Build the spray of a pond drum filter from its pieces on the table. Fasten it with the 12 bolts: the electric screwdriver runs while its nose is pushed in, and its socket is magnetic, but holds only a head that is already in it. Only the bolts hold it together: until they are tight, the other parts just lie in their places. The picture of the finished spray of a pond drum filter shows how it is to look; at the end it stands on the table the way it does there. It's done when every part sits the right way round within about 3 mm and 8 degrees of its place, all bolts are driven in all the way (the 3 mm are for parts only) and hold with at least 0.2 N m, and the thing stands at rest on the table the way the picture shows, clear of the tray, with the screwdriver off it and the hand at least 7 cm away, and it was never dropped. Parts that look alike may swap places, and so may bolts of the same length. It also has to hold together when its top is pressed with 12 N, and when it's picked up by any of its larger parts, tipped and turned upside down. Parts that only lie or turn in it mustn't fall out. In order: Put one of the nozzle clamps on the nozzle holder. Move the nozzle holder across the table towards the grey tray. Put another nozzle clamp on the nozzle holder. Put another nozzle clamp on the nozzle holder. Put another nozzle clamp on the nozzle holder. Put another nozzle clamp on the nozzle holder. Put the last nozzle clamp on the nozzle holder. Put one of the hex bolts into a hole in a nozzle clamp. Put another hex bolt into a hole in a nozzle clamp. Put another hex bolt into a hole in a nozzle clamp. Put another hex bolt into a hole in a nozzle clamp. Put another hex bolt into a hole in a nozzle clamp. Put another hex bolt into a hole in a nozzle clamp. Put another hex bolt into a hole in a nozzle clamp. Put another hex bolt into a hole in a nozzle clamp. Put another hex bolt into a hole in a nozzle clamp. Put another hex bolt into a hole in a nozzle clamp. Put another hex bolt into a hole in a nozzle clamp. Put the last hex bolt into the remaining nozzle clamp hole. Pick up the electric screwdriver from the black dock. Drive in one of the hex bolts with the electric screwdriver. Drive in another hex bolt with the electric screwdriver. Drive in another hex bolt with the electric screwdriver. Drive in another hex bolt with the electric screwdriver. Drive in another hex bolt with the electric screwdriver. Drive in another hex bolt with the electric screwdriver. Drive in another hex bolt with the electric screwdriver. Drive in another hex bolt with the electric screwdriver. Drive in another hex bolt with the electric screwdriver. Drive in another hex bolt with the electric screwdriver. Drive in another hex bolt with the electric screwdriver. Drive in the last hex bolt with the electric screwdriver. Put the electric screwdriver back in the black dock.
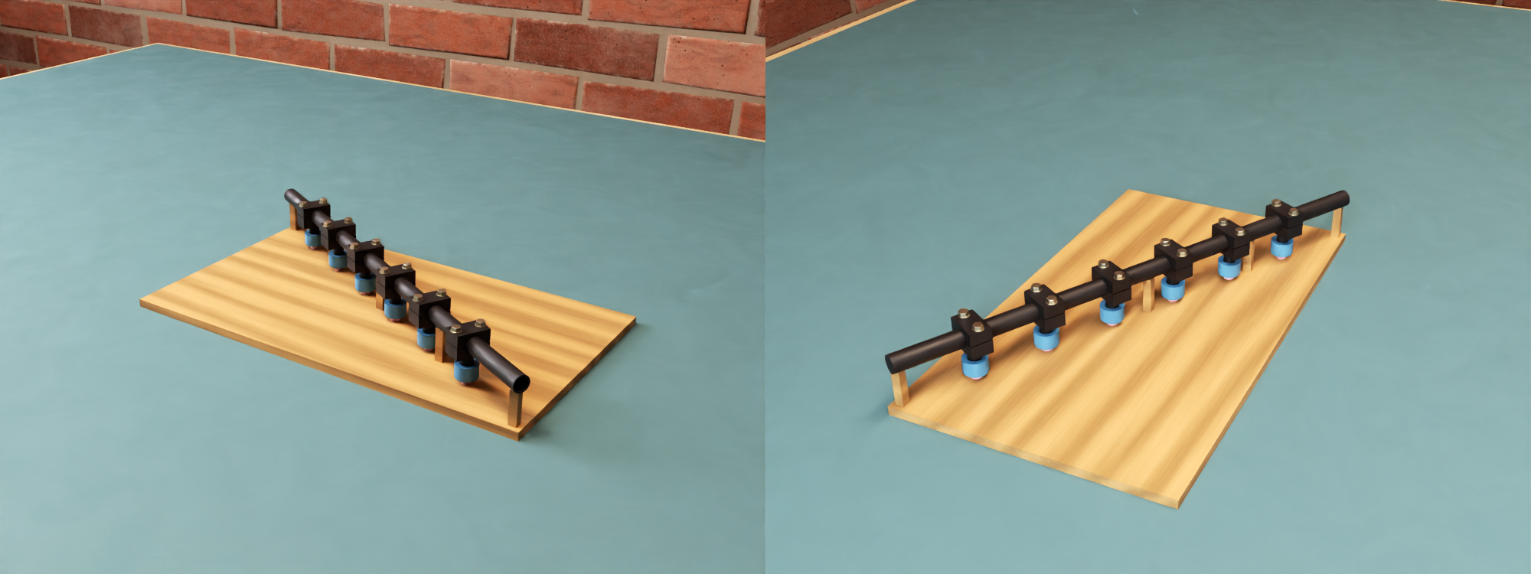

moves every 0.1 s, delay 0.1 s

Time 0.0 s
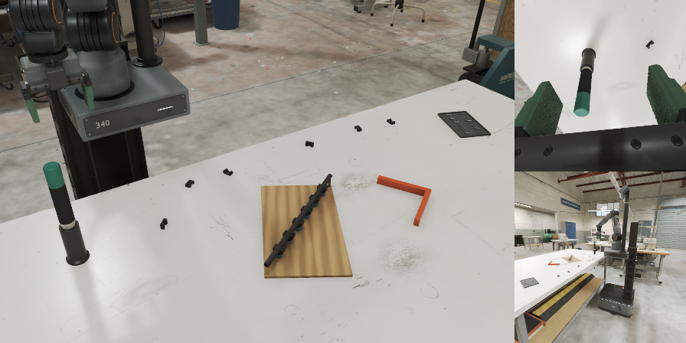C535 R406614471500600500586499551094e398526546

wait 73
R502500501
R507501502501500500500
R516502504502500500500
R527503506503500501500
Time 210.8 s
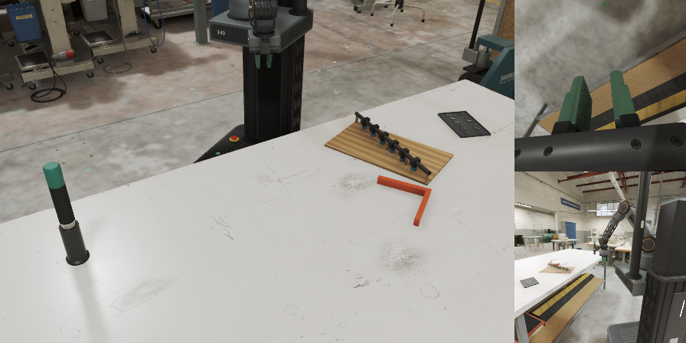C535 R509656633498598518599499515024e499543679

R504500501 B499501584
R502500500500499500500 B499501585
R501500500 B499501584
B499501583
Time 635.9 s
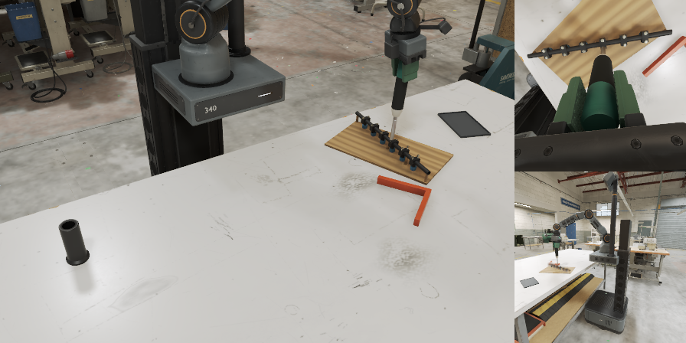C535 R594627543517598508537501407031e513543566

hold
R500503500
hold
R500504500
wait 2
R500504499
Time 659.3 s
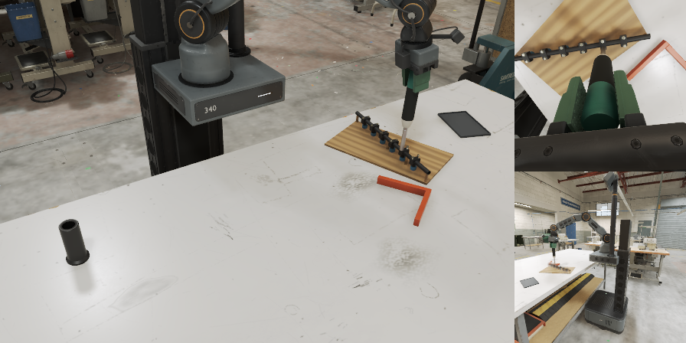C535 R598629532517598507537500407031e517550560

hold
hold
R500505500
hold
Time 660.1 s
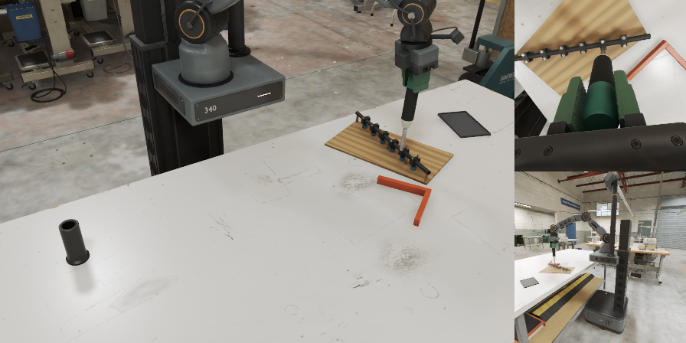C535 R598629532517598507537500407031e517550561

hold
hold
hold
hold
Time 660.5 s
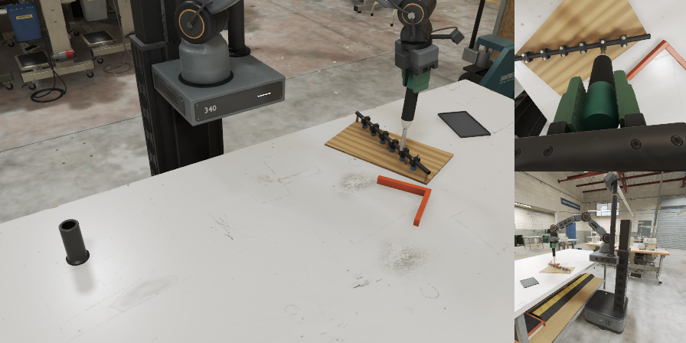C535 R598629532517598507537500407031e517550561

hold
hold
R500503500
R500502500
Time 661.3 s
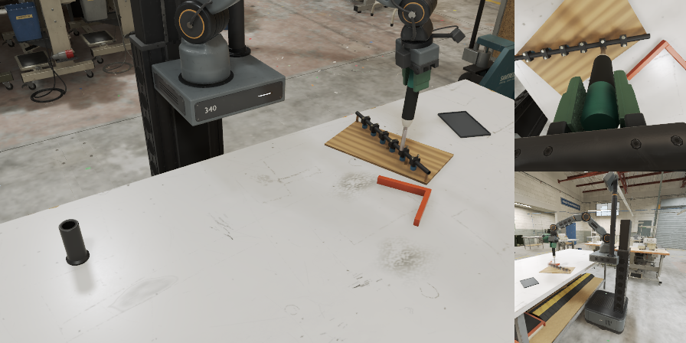C535 R598628531517598509538502407031e517550560

R497503479514500498500
R497505477515500498500
R496507478514500497500
R496508478514500497500
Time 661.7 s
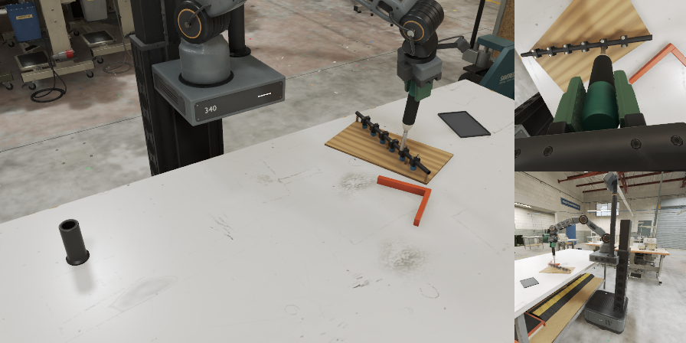C535 R597629522520593529538520410031e518555551

R497507481512500498500
R498506487508500499500
R499501494504500499500
R500496498
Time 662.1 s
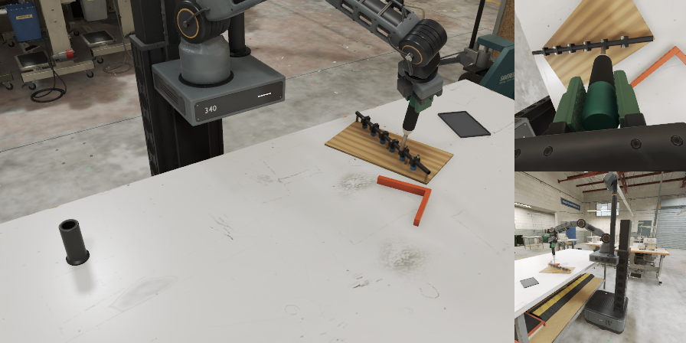C535 R596631514523587544539533414031e519565543

R502491502499500500500
R503488507496500500500
R505488516491500501500
R509487527485500503500
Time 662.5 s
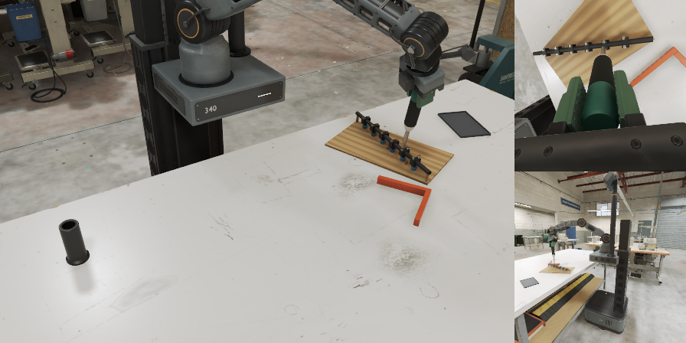C535 R597628516523589540539529413031e519563544

R511487533481500503500
R511489533481500503500
R508492526486500502500
R506497516491500501500
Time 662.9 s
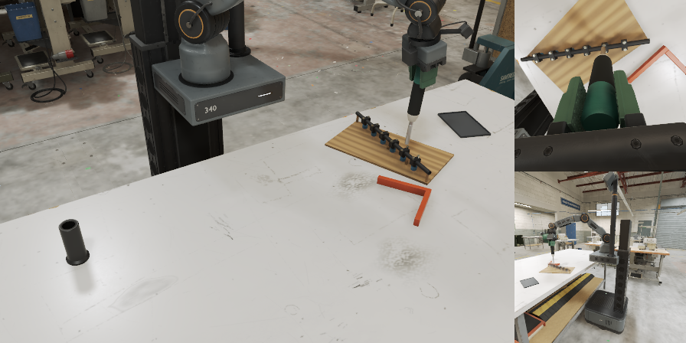C535 R601624530518597514538506408030e518552557

R503498508495500500500
hold
hold
R499499500500500501500
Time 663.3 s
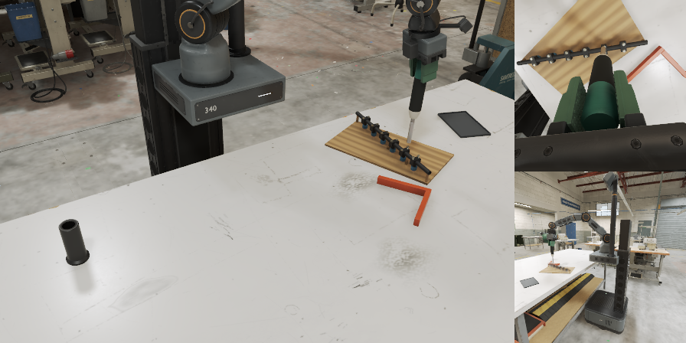C535 R602623533518598508538500407031e518550561

hold
hold
hold
hold
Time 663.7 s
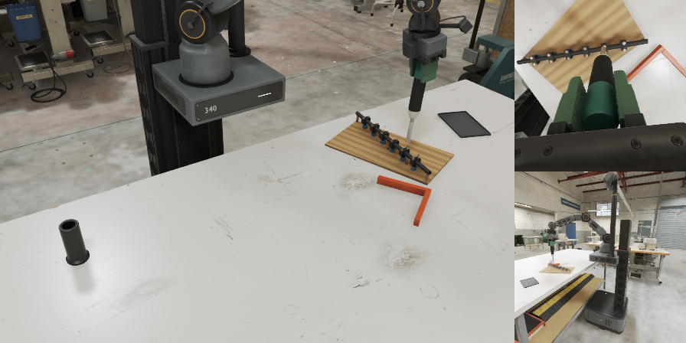C535 R602623533517598508538500407031e519550561

hold
hold
hold
hold
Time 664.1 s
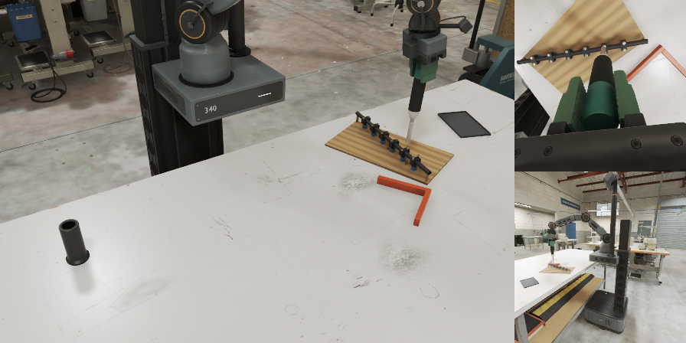C535 R602623533517598508538501407031e519550561

hold
hold
hold
hold
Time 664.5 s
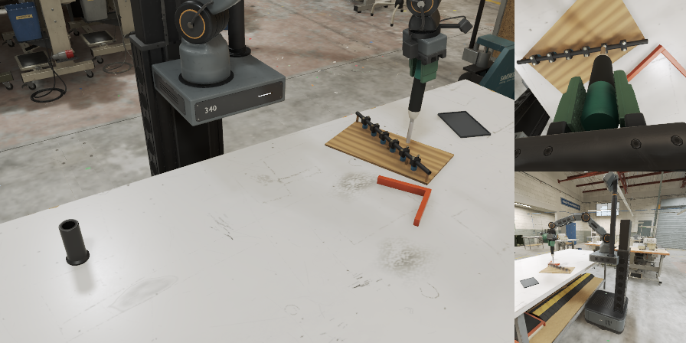C535 R602623533517598508538501407031e519550561

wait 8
R500499500
R500501500
R501503500
R501504500
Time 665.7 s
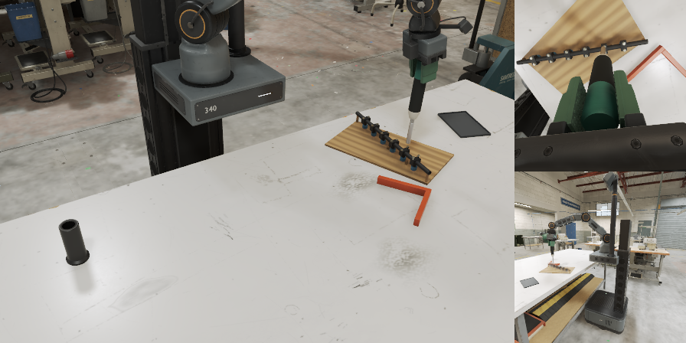C535 R602624533517598508538501407031e519550561

R502504499
R501503499
R500503499
R500502500
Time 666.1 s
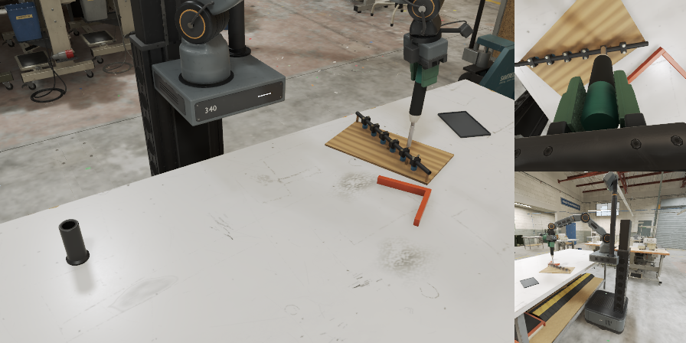C535 R603626533517598508538501407031e520552561

R500503500
R500504500
R500499500
hold
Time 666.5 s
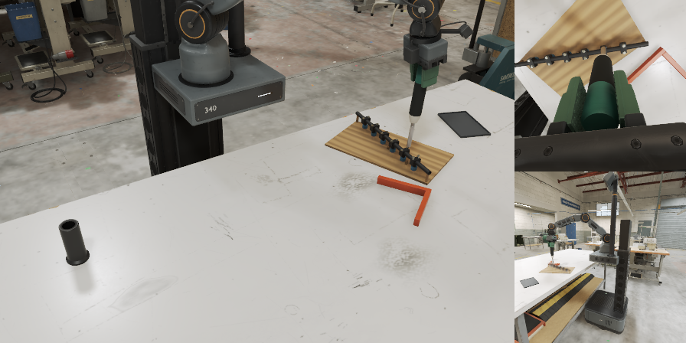C535 R603626533517598508538501407031e520552561

hold
hold
hold
hold
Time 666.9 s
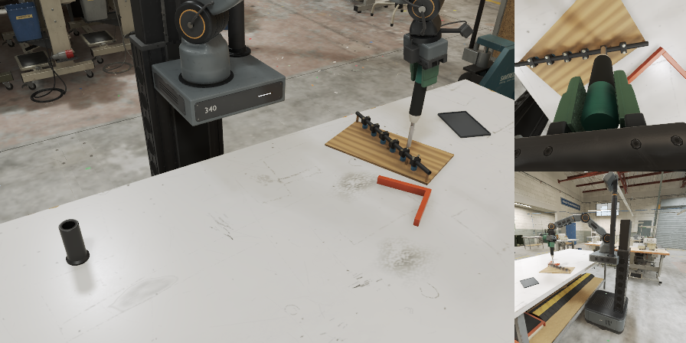C535 R603626533517598508538501407031e520552561

hold
hold
R500502500
R500503500
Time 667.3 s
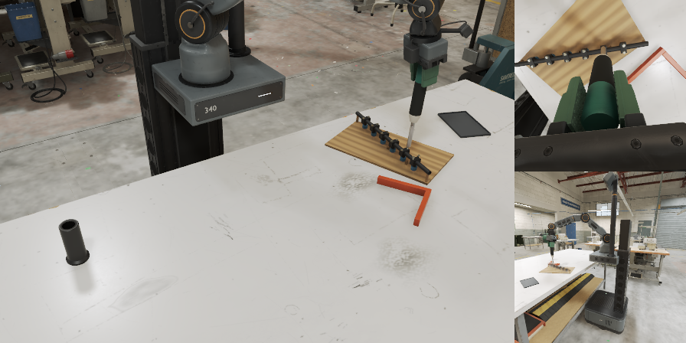C535 R603626533517598508538501407031e520552561

R500504500
hold
R500504499
hold
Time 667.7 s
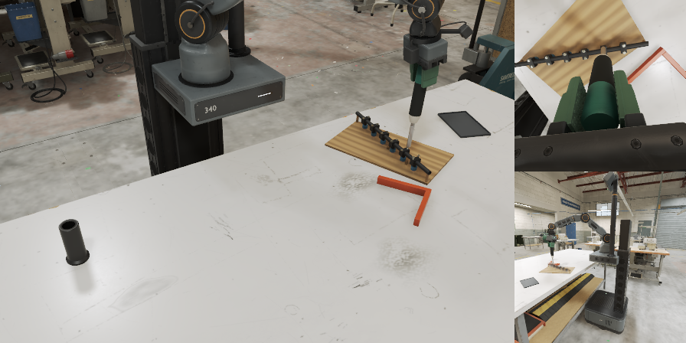C535 R603626533517598507538500407031e520552561

hold
R500502500
hold
hold
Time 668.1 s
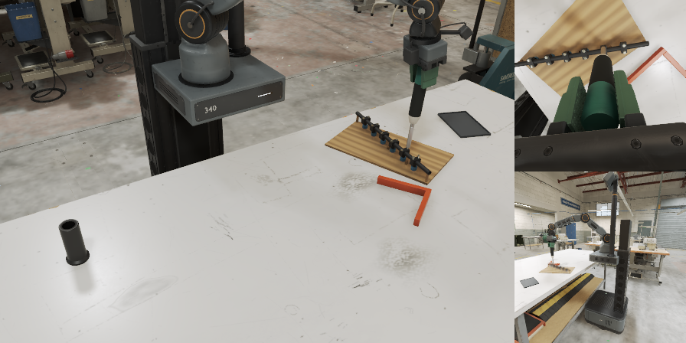C535 R603627533517598508538501407031e520552561

hold
hold
R500503500
R500504500
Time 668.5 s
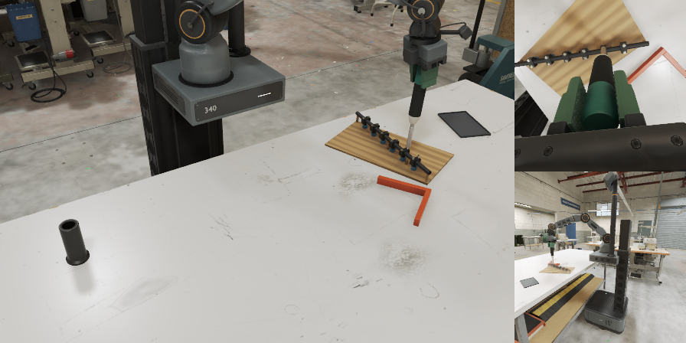C535 R603627533517598508538501407031e520552561

hold
R501504500
hold
R500504500
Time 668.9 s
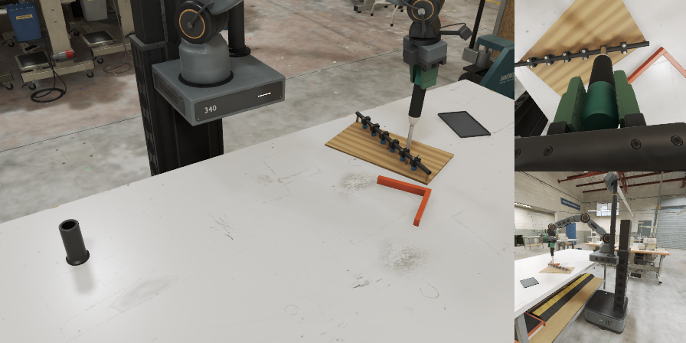C535 R603627533517598508538501407031e520552561

R500504500
hold
R501505500
hold
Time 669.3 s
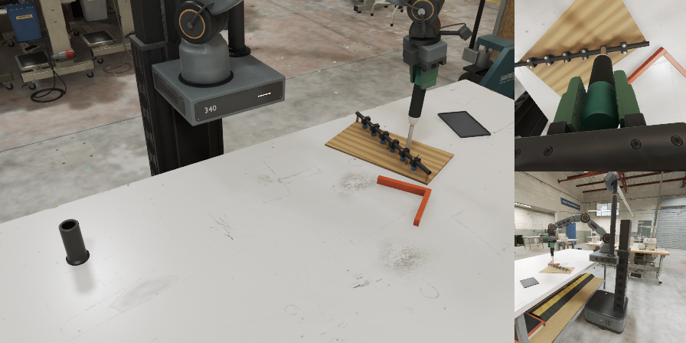C535 R603627533517598508538501407031e520552561

R500504500
hold
hold
R500505499
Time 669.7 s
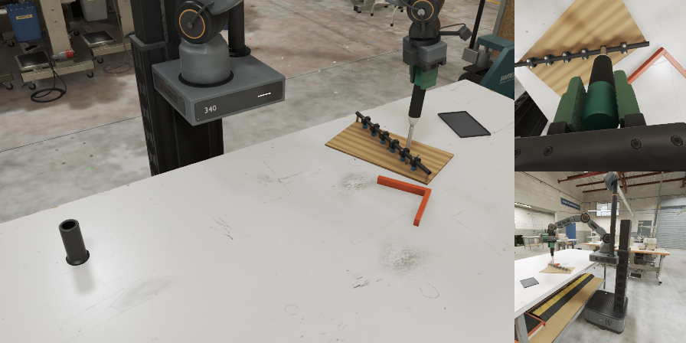C535 R603627533517598508538501407031e520552561

hold
hold
hold
R501505500
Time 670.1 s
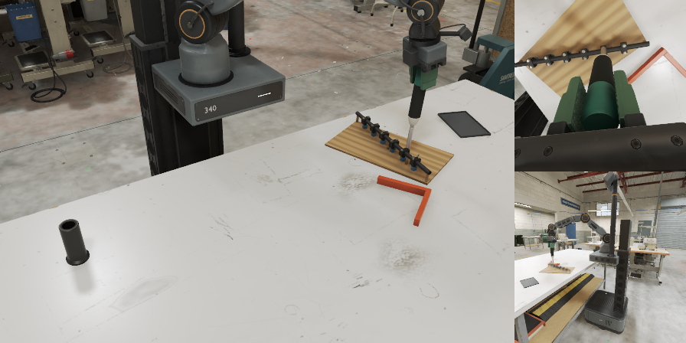C535 R603628533517598508538501407031e520552560

hold
hold
hold
R500505500
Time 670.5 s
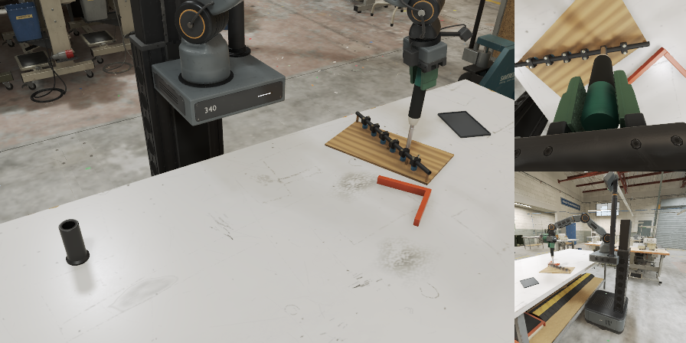C535 R603628533517598508538501407031e520553560

hold
hold
hold
hold
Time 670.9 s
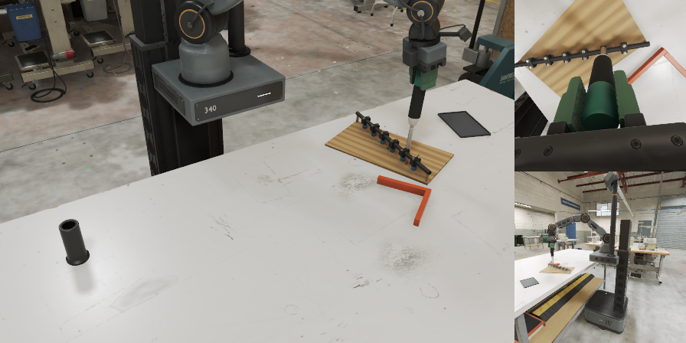C535 R603628533517598508538501407031e520553561

hold
hold
R500505500
hold
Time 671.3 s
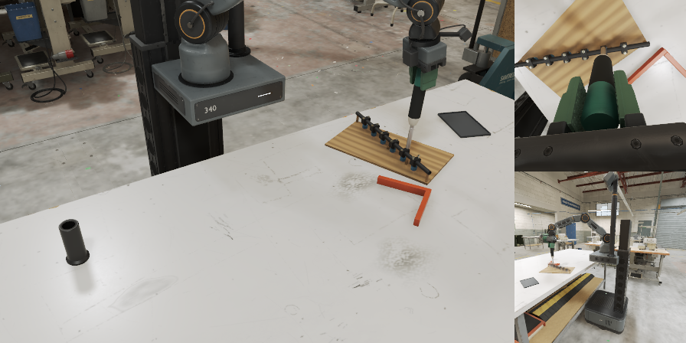C535 R603628533517598508538501407031e520553561

hold
hold
R501505500
hold
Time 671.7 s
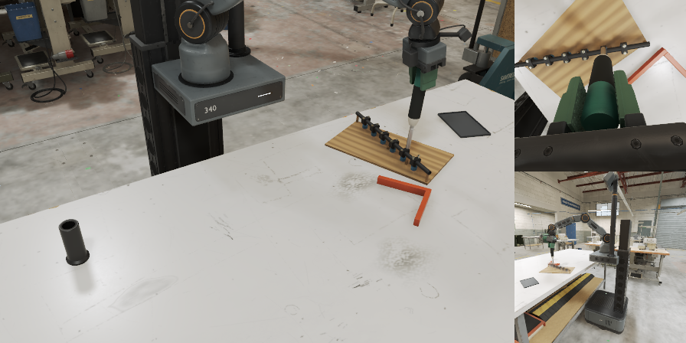C535 R603628533517598508538501407031e520552561

hold
hold
R500505500
hold
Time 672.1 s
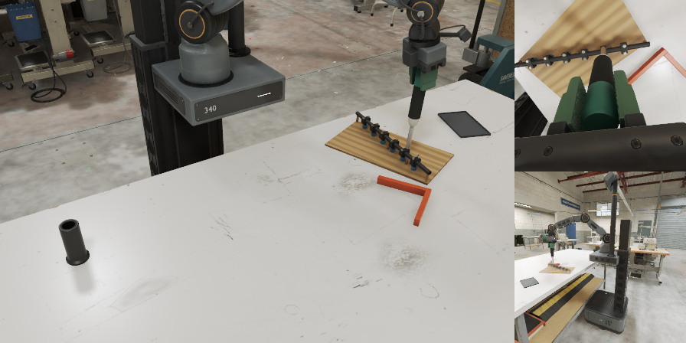C535 R603628533517598508538501407031e520553561

hold
hold
hold
R500505499
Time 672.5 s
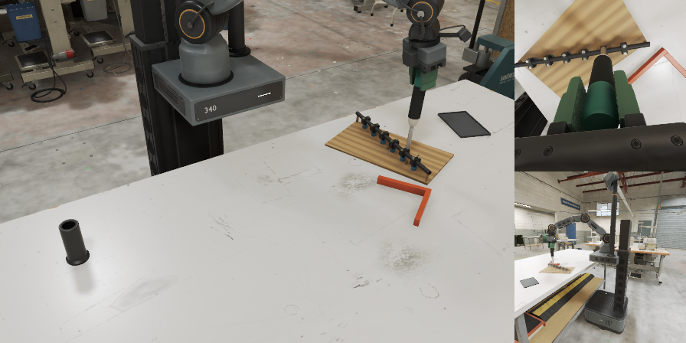C535 R603628533517598508538501407031e520553561

hold
R501505500
hold
hold
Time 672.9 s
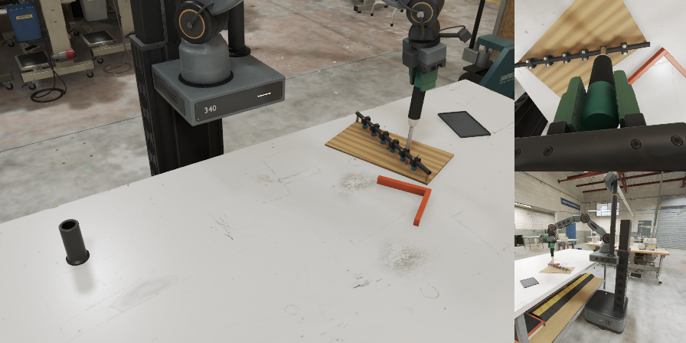C535 R603629533517598508538501407031e520553560

hold
R500505500
hold
hold
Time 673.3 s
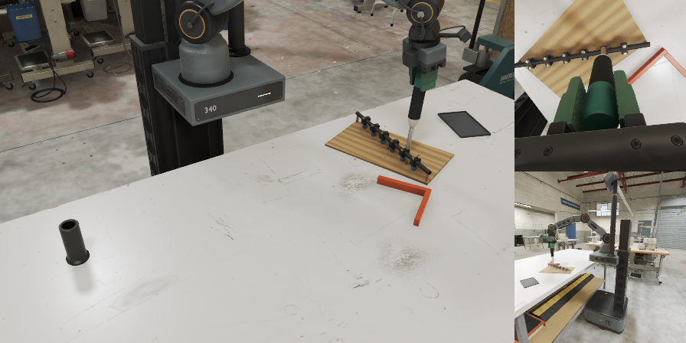C535 R603629533517598508538501407031e520553561

hold
R501505499
hold
hold
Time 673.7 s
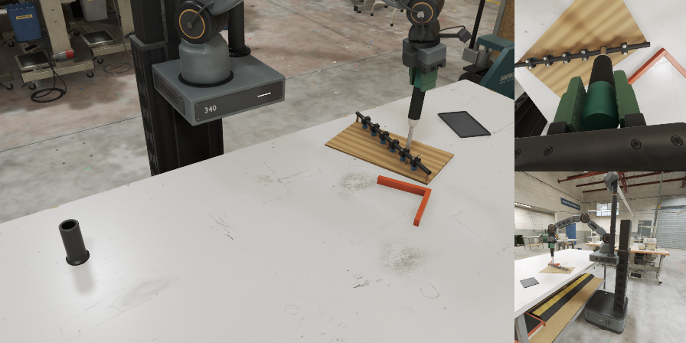C535 R603629533517598508538501408031e520553560

hold
hold
hold
R500506500
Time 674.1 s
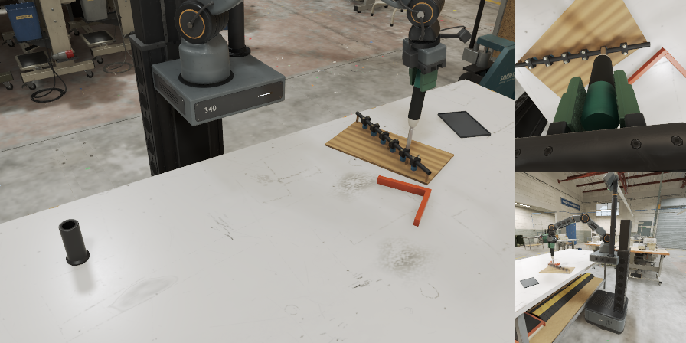C535 R603629533517598508538501407031e521553560

hold
R501505500
hold
hold
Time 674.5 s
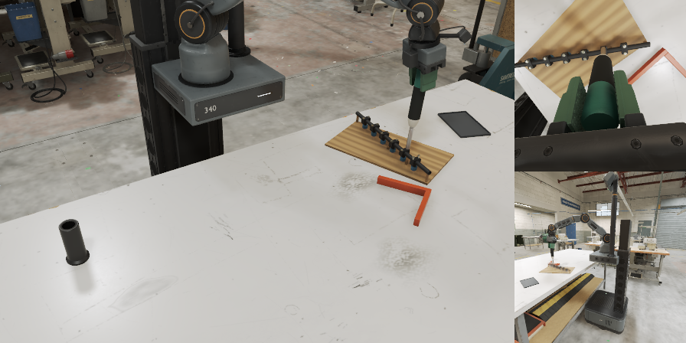C535 R603629533517598508538501407031e521553560

hold
hold
hold
hold
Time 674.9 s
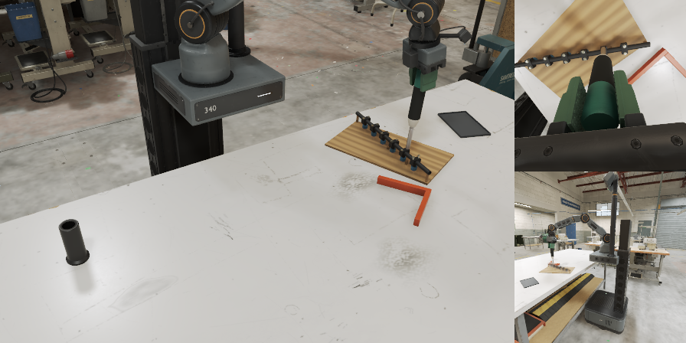C535 R603629533517598508538501407031e521553560

hold
hold
hold
hold
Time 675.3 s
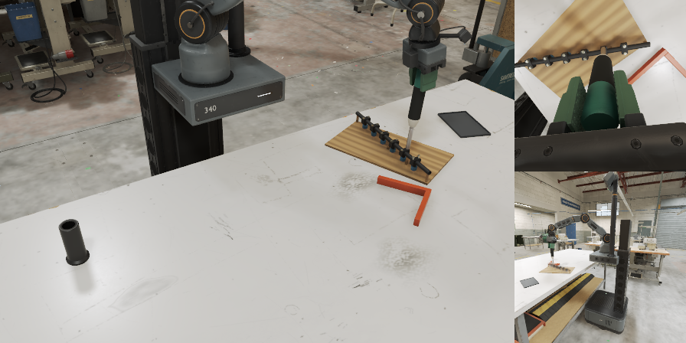C535 R603629533517598508538501407031e521553560

hold
R500503500
R500501500
R500501499
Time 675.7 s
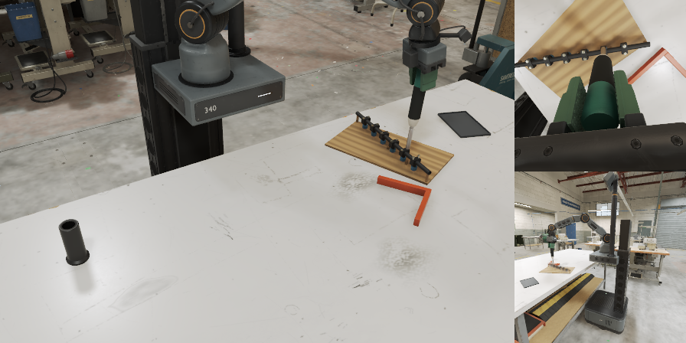C535 R603628533517598508538501407031e520553561

R500500497501500499500
R499500490506500499500
R498502483510500498500
R497503479512500497500
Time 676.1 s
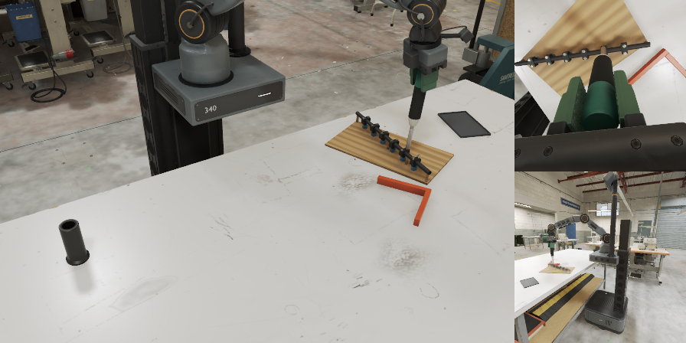C535 R602628530518597514538507408031e520554559

R497504478513500497500
R498506478513501498500
R497507479513501498500
R497507482511500497500
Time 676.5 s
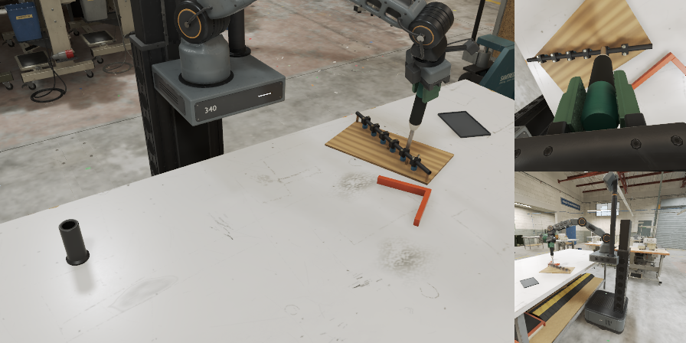C535 R601629521520592534538525411031e521561549

R498506486509500498500
R500502492505500499500
R500498497
R500493500
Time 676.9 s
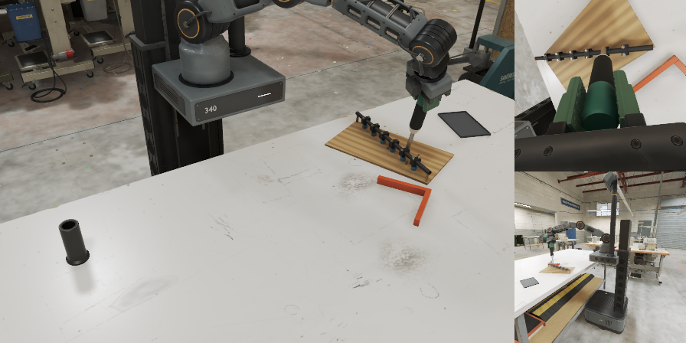C535 R600631515522587545539534414031e522570542

R501491501498501499500
R502489504493500501500
R504488509487500502500
R506488514482500503500
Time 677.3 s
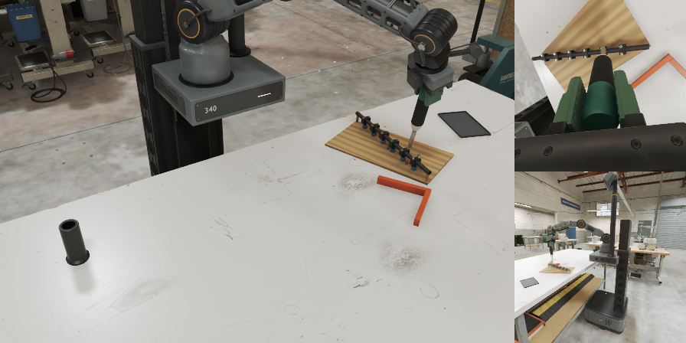C535 R601627517522590537539527412031e522566544

R507488518479500503500
R506491515482500502500
R503495509489501501500
R501498503495501501500
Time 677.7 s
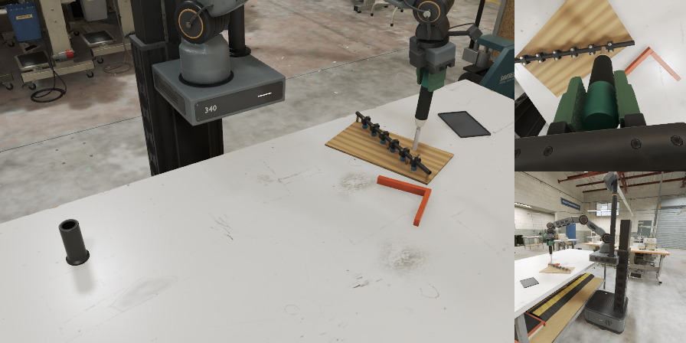C535 R604624523519598511538503407031e521556555

R500498502498500501500
hold
hold
hold
hold
